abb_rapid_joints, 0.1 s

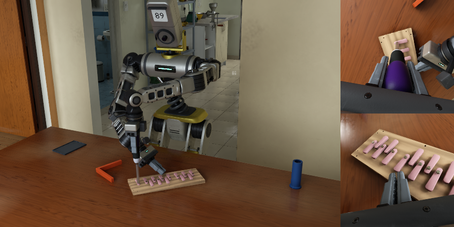R joints 40 0 -54 60 -102 52 -62, 470 159 30, 3 83 -56, 100 -3 0, 3. L joints 93 11 -100 47 -81 85 -39, 590 108 181, 0 0 -100, -97 -26 0, 34. Torso joints 402. Base. Camera 1817 891 829, -84 -43 -33, -45 89 -2
T_ROB_R: MoveAbsJ [40.5,-0.1,-53.6,60.1,-101.8,51.5,-61.9], vmax, fine, tool0;
T_ROB_R: g_MoveTo 3.5;
T_ROB_L: MoveAbsJ [93.3,11.0,-100.1,47.3,-81.4,85.3,-39.3], vmax, fine, tool0;
T_ROB_L: g_MoveTo 34.1;
Set_torso [402.4];
Set_base [0.0,0.0,0.0];

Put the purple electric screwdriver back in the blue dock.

T_ROB_R: MoveAbsJ [40.5,-0.2,-53.8,59.4,-102.0,51.7,-62.0], vmax, fine, tool0;
T_ROB_R: g_MoveTo 6.7;
T_ROB_L: MoveAbsJ [93.4,11.0,-100.0,47.4,-81.3,85.5,-39.4], vmax, fine, tool0;
T_ROB_L: g_MoveTo 23.9;
Set_base [-0.2,0.0,0.0];
